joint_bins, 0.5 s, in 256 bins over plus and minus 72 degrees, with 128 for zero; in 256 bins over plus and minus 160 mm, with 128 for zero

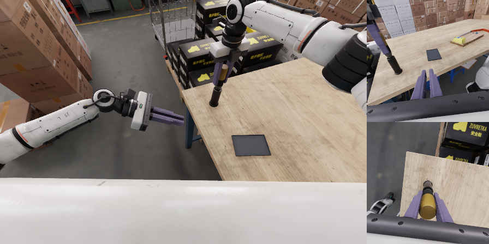R joints 85 15 -89 50 86 -86 12, 611 -149 155, 0 0 -100, 38 -92 0, 34. L joints 40 46 -63 97 -63 46 -75, 424 17 128, 0 -90 -43, -100 0 0, 10. Torso joints 397. Base. Camera 139 1 590, 52 1 -86, 1 -100 0

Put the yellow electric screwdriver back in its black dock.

126 128 128 127 127 130 128 48 128 128 128 128 128 128 128 20 128 128 128 128
